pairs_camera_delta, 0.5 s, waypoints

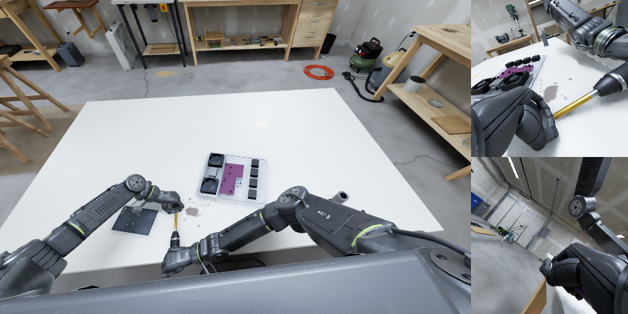R -236 383 569, -62 64 46, -76 -32 -57, 0, tips 30 55 86, 17 32 58, 5 29 59, -7 24 58, -18 23 57. L -244 228 696, 13 84 53, -94 27 -19, 0, tips 15 -34 90, 17 -44 91, 6 -37 55, -9 -35 49, -18 -34 44. Base. Head -6 54. Camera 1454, 0 -59 -81

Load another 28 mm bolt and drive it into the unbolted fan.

R: position x=-1 y=-6 z=+5 rotation rx=-0.7 ry=+0.1 rz=-0.2 thumb thumb_x=-1 thumb_y=+2 thumb_z=-2 index index_x=-1 index_y=+6 index_z=-12 middle middle_x=+0 middle_y=+8 middle_z=-16 ring ring_x=-2 ring_y=+11 ring_z=-14 little little_x=-1 little_y=+11 little_z=-20 | L: position x=+0 y=+3 z=+1 rotation rx=-0.1 ry=+0.0 rz=+0.0 thumb thumb_x=-1 thumb_y=-3 thumb_z=-1 index index_x=+0 index_y=+4 index_z=-2 ring ring_x=+0 ring_y=+0 ring_z=+0 little little_x=+0 little_y=+0 little_z=+0 | base forward=+0 left=+0 turn_left=+0.0 | head pan=+0.0 tilt=+0.1
